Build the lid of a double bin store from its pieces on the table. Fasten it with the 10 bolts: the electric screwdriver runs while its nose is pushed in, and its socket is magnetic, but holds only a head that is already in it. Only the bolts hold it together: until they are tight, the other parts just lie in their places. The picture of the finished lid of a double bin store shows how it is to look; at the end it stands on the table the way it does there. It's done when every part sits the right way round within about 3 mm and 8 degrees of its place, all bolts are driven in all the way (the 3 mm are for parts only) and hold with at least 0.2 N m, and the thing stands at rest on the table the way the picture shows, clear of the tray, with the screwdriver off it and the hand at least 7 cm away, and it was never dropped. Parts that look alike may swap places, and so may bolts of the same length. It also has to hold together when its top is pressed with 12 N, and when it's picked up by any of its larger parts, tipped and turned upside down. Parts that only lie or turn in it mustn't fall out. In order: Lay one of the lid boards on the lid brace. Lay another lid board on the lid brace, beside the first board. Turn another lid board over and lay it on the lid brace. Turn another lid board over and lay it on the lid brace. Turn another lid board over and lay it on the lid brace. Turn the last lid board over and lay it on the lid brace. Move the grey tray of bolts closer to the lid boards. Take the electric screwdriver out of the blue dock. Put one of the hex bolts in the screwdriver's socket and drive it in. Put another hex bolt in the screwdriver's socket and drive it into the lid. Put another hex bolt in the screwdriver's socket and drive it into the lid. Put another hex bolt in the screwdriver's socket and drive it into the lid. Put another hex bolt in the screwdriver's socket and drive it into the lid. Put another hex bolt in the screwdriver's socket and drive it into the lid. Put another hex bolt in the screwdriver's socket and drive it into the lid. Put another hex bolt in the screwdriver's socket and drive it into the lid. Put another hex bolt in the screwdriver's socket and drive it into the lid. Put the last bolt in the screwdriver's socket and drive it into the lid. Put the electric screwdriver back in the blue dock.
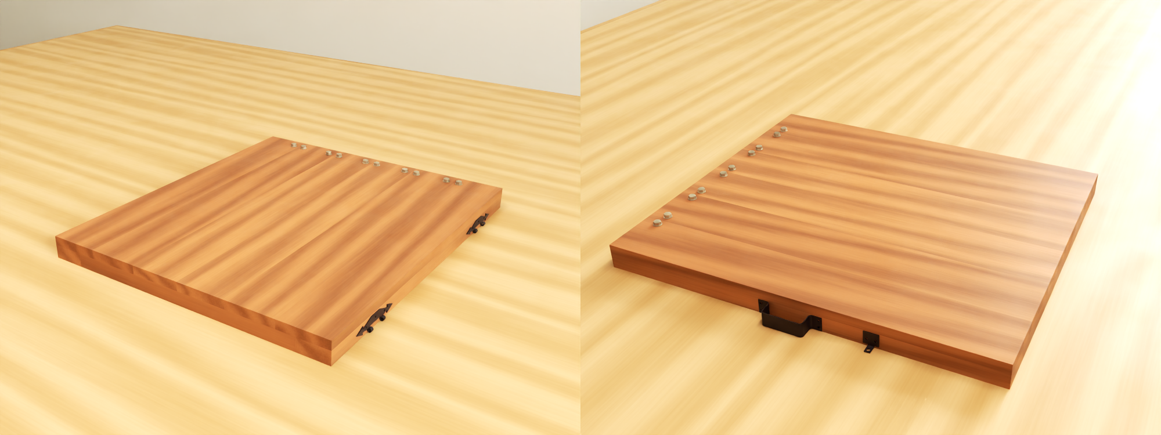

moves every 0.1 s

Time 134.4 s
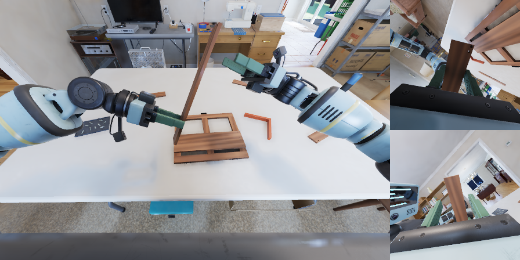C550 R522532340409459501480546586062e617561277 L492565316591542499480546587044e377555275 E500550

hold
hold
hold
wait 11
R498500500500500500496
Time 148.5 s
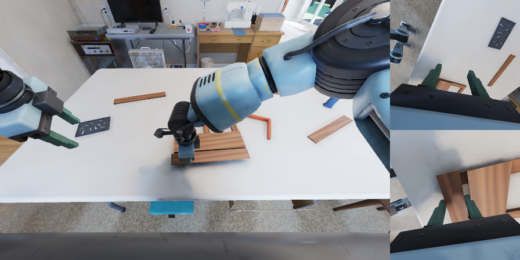C550 R493614314501600500492500600044e552513296 L423564304500598521467481592062e361532253 E500550

R505506508
R501506506
R499505504
R499503503
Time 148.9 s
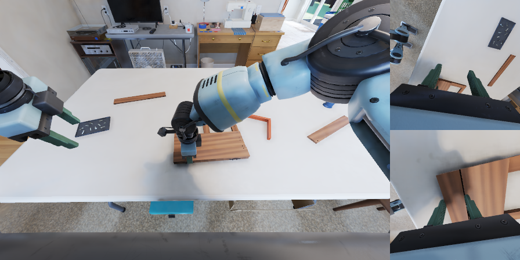C550 R494617316501600500492500600044e553516297 L423564304500598521467481592062e361532253 E500550

R500501503
R500501503
hold
hold
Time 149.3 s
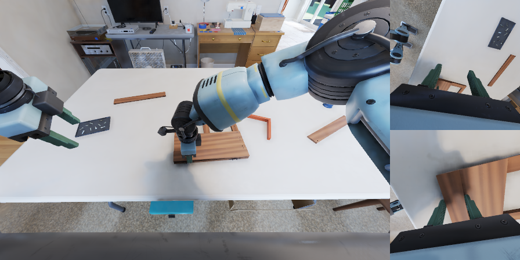C550 R494617317501600500492500600044e553516297 L423564304500598521467480592062e361532253 E500550

R500501501500499501500
R500501500500499502500
R500501500500499502500
R500501500500499502500
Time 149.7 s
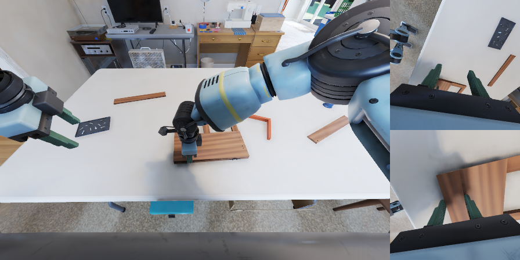C550 R494617317499600500492500600044e554516297 L423564304500598521467481592062e361532253 E500550

hold
hold
hold
hold
hold
hold
hold
hold
R500500500
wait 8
R499500500500500500514
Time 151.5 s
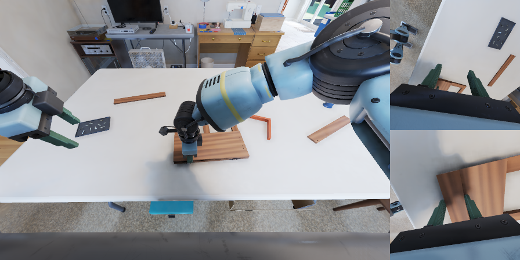C550 R494617317498600500492499600044e554516297 L423564304500598521467481592062e361532253 E500550

R499500500500500500509
R500499500499499500510
R501493501
R501485501
